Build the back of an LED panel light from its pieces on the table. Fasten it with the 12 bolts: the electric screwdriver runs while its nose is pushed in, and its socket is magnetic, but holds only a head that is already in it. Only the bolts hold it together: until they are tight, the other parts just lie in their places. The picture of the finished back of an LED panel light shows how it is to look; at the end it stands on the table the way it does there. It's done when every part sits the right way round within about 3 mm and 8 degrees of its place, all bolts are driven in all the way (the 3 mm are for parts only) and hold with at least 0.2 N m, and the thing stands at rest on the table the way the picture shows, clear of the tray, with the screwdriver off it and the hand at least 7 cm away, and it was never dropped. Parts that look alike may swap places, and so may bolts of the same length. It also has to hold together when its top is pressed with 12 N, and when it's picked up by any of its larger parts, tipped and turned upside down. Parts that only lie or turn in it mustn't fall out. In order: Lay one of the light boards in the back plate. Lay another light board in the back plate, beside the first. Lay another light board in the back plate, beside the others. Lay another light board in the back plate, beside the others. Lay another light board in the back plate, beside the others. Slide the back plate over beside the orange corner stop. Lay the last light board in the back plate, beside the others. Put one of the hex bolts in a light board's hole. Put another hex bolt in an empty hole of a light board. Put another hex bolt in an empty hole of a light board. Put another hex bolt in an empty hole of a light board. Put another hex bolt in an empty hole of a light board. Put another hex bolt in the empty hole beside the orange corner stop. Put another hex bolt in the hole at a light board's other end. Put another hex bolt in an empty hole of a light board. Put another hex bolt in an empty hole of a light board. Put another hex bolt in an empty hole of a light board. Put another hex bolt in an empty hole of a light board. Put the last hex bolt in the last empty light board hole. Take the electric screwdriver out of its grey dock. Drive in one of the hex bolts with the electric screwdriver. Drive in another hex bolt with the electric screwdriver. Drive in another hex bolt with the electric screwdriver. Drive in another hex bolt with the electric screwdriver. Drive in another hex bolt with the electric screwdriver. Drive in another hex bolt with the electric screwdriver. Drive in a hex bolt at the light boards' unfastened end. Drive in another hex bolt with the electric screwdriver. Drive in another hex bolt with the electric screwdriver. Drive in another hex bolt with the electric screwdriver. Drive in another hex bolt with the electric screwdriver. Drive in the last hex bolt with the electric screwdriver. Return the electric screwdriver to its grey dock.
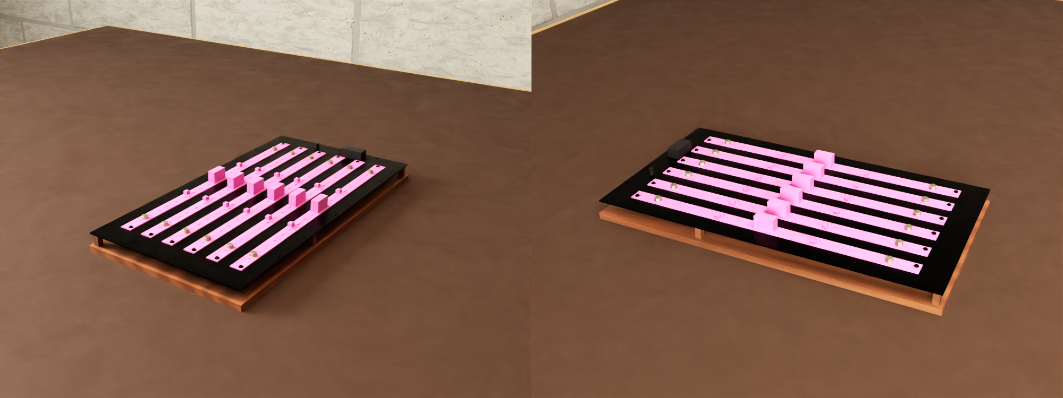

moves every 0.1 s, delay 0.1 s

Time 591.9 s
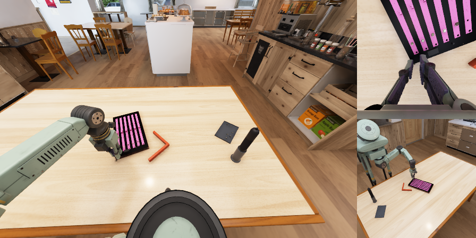C544 R427631322500600500598500481015e413563234 E498545

R500499499500549500500
R500500498500550500500
R500500497502545498500
R499500497505536493500
R498500498507526487500
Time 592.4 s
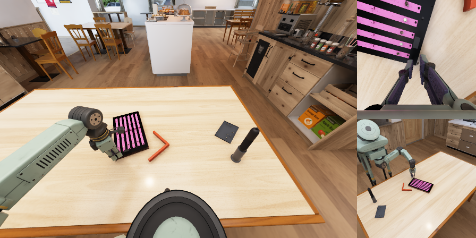C544 R427630321505600502551500414015e413569230 E498545

R497501499510514481500
R496502499511506477500
R496502498512501474500
R497503498512500473500
R497504499511500473500
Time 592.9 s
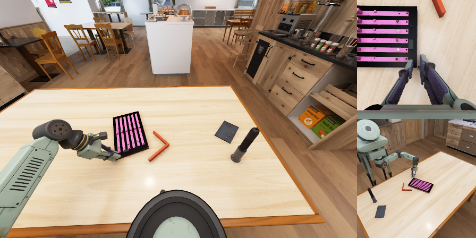C544 R425631320546586520539500408015e416589221 E498545

R497504499511500473500
R497503498512500473500
R497502498512500473500
R497503498511500475500
R498503499509500478500
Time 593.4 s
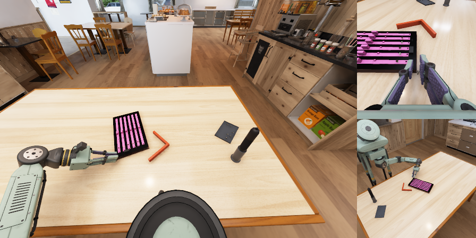C544 R423632320579551534539500408015e420607221 E498545

R499502500506500484500
R500501500504500490500
hold
hold
hold
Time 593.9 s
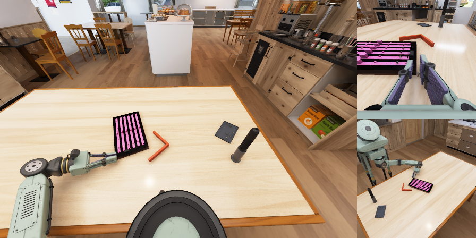C544 R423633319587531538539500408015e423617223 E498545

hold
hold
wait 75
R500499500500500501500
R501497500499500504500
R502495500496500508503
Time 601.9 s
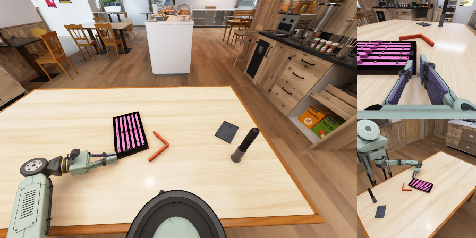C544 R423633319587532537539500408015e423617223 E498545

R503492500493500514500
R504491499491500519500
R507492498490500524500
R509495497489500528500
R509498497488500529500
